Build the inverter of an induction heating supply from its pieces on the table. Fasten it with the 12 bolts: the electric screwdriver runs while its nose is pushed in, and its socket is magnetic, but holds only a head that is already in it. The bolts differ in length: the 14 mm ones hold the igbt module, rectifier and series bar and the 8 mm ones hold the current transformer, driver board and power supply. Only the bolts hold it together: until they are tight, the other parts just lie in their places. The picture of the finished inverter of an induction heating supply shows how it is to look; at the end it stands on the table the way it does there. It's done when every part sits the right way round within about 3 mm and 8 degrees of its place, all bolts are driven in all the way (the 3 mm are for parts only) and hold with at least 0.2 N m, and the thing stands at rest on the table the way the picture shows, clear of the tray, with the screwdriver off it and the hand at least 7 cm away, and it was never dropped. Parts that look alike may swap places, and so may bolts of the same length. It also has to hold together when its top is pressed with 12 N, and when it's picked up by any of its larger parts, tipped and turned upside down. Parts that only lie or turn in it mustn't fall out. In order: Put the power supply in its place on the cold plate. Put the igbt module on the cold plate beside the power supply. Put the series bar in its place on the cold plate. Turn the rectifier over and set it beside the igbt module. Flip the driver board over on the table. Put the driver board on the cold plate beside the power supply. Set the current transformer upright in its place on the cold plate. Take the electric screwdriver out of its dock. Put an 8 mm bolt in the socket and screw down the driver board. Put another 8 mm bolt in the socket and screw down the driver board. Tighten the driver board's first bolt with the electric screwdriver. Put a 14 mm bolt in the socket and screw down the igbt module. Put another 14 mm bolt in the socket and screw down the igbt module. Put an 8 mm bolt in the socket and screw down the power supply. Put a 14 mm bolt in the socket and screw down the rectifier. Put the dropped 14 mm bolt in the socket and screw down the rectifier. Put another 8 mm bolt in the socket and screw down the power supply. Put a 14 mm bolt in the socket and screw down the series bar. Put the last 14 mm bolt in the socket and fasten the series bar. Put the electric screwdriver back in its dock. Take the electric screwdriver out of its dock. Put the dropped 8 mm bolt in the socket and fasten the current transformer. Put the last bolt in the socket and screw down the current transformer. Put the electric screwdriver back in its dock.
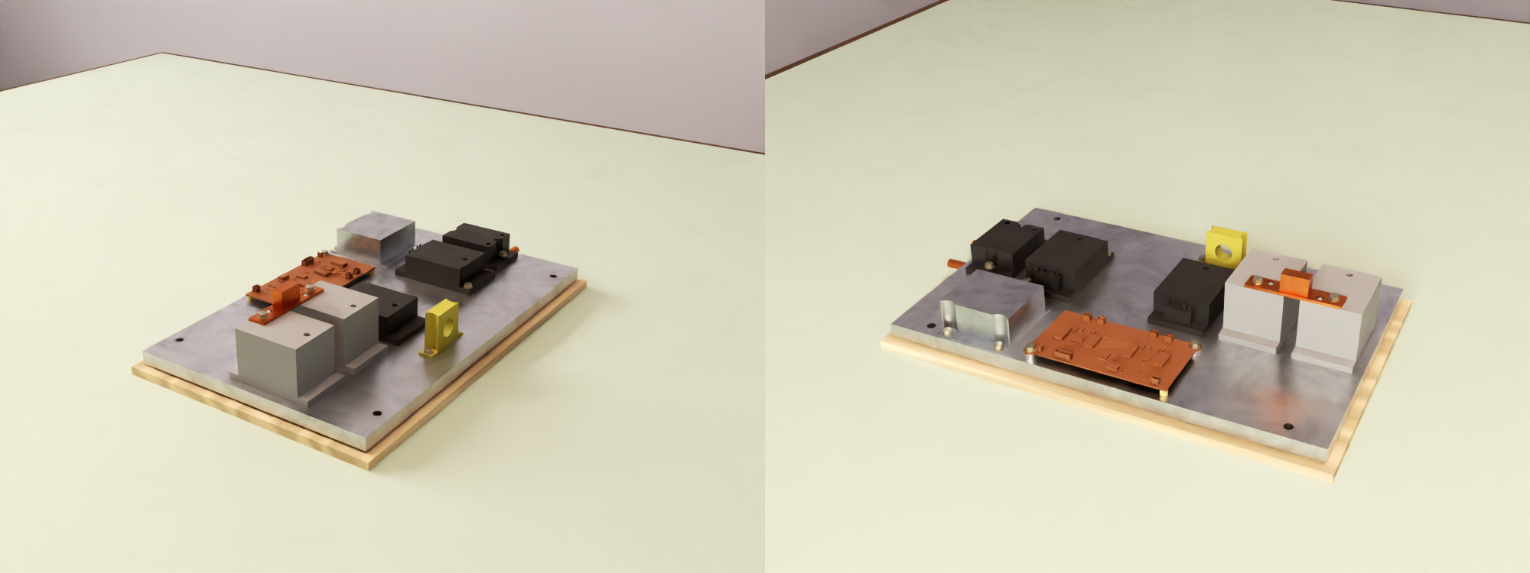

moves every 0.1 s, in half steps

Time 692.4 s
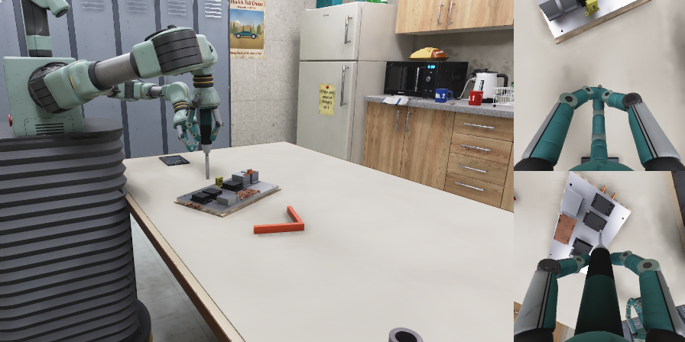C516 R462557541504600504420500560026t500478645i521513646m487509645e456496468 L439581607526584452443473422000t500504645i504498645m495496646e362532671

R489470534513486506500
R484468550519478508500
R481470569526470511500
R475470588535462512500e514518529 L497498500
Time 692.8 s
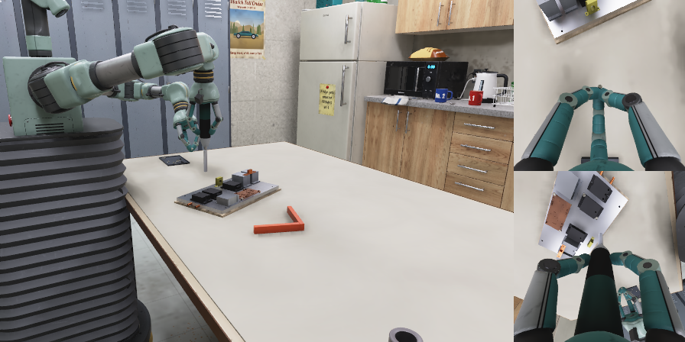C516 R460553548499599513414492551026t500478645i521513646m487509645e457497470 L438581607526584452443473422000t500504645i504498645m495496646e362532671

R473474601542458513500
R471478607547456513500
R472480610550456513500
R471482607549456510500
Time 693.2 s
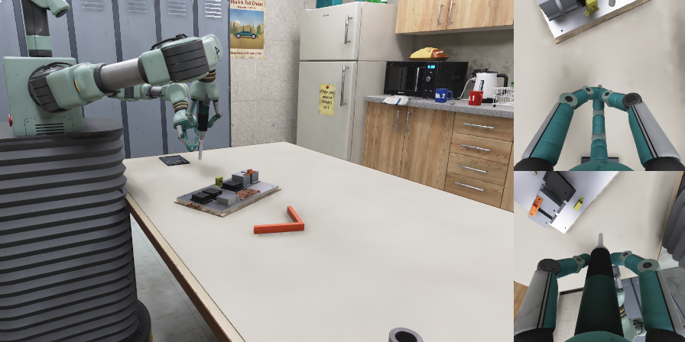C516 R456549565486593534406476526026t500478645i522513646m487509645e459502475 L438581607526584452443473422000t500504645i504498645m495496646e362532671

R475484598547460506500
R477486584541466504500
R481488565532474503500
R487490547525482503500
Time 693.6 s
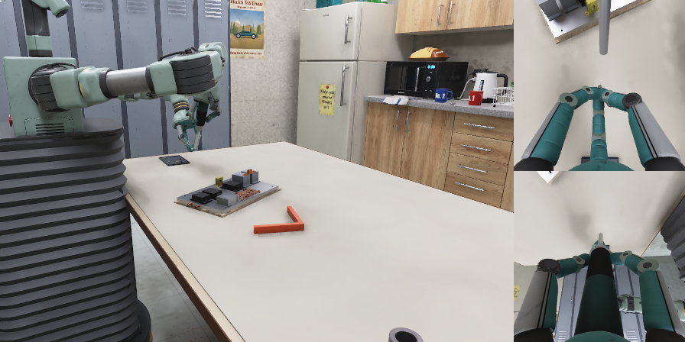C516 R453548579475584549405470503026t500478645i522513646m487509645e462509481 L438581607526584452443473422000t500504645i504498645m495496646e362532671

R489492529516490501500
hold
R497494505
hold
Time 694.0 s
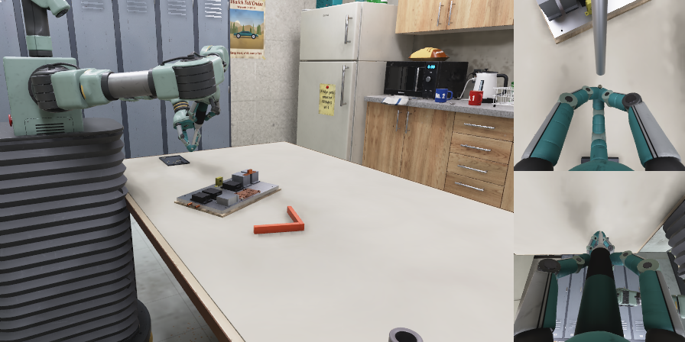C516 R451547584471579555405469494026t500478645i522513646m487509645e462511482 L438581607526584452443473422000t500504645i504498645m495496646e362532671

R497496500501500498500
hold
hold
hold
hold
hold
hold
hold
hold
hold
Rm533480471
hold
hold
Rm533480470
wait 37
L498494496
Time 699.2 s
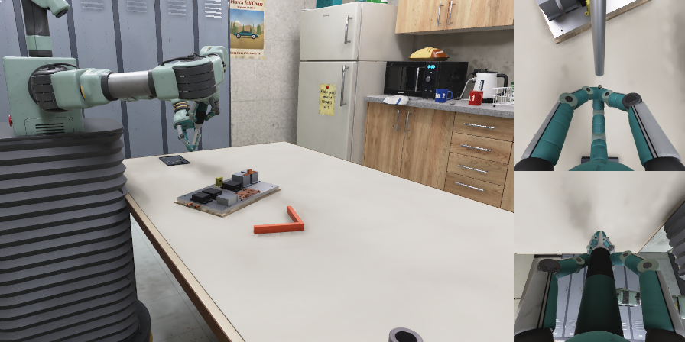C516 R451547584472579555405470494026t500478645i522513646m487509645e462511482 L438581607526584452443473422000t500504645i504498645m495496646e362532671

L500488493
L504482488
L506476485
L506476485
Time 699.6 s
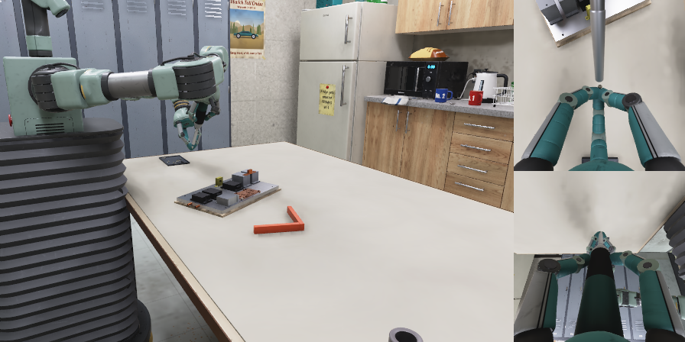C516 R451547584472579555405470494026t500478645i522513646m487509645e462511482 L439578606526584452443473422000t500504645i504498645m495496646e363531671

L504480488
L500484493
L500488497
hold
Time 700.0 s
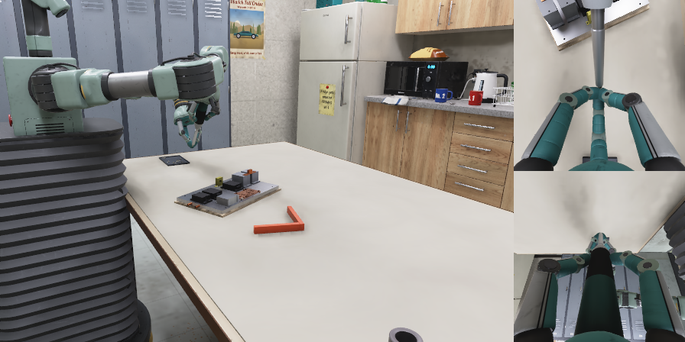C516 R451547584472579555405470494026t500478645i522513646m487509645e462511482 L440576605526584452443473422000t500504645i504498645m495496646e364529670

hold
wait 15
L498496496
hold
L499494494
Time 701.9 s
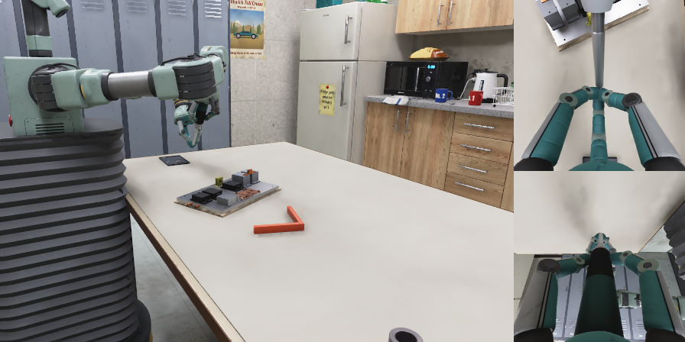C516 R451547584472579555405470494026t500478645i522513646m487509645e462511482 L440576604526584452443473422000t500504645i504498645m495496646e364529670

hold
L500494497
Rt500528484
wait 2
L497496500
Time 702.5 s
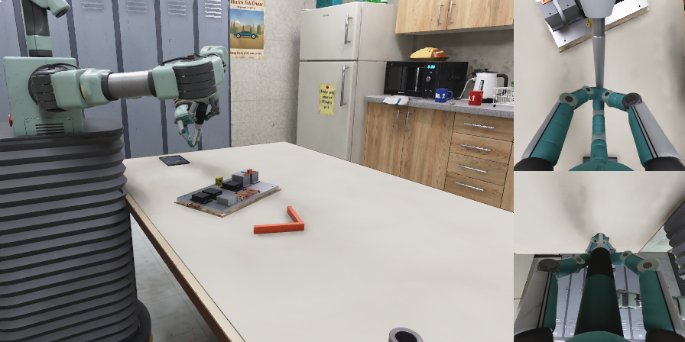C516 R451547584472579555405470494026t500478645i522513646m487509645e462511482 L440576604526584452443473422000t500503645i504498645m495495646e365529670

L496496499
hold
L495498497
L498498496
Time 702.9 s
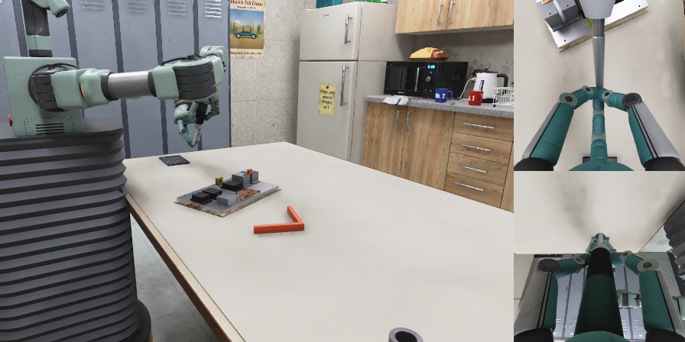C516 R451547584471579555405470494026t500478645i522513646m487509645e462511482 L440576604527584452443473422000t500503645i504498645m495495646e365529670

L500500497
L501498498
hold
L499496502
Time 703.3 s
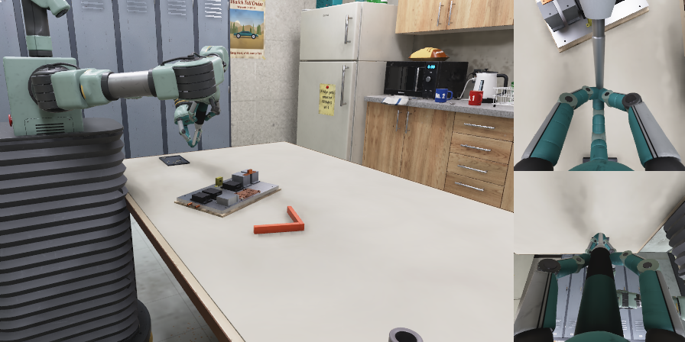C516 R451547584472579555405470494026t500478645i522512646m487509645e462511482 L440576604526584452443473422000t500503645i504498645m495495646e365529670

hold
L494494501
L494496498
hold
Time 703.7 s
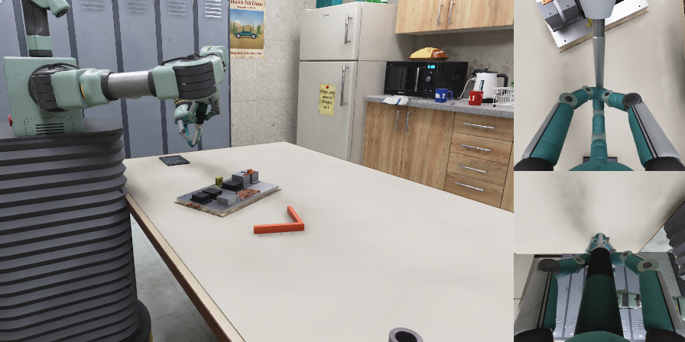C516 R451547584472579555405470494026t500478645i522513646m487509645e462511482 L440575604526584452443473422000t500503645i504498645m495495646e365529670

L496498495
L500500497
R498496499
L500496500
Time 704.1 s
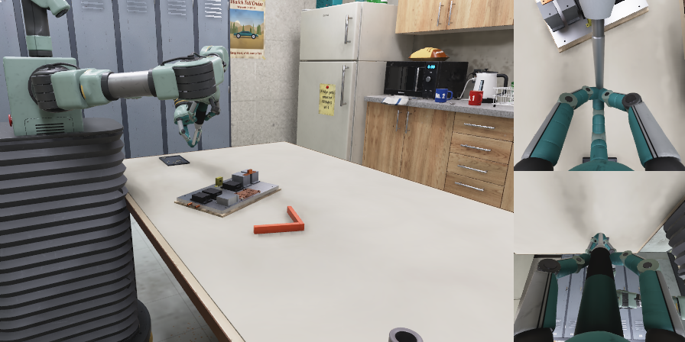C516 R451547584471579555405470494026t500478645i522513646m487509645e462511482 L440576604526584452443473422000t500503645i504498645m495495646e365529670

hold
L498494499
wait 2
L497498500
L496502502
